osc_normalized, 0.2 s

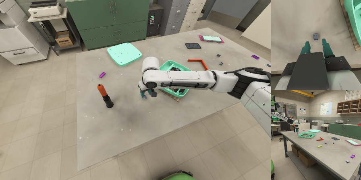R 782 -1 822, 1 0 -100, 6 -100 0, 44. Base. Head -20 56. Camera 509 171 1333, 52 -19 -83, -34 -94 0

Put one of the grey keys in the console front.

[0.001, 0.000, 0.002, 0.002, 0.007, -0.007, 0.07, 0.000, 0.000, 0.000, 0.000, 0.000]
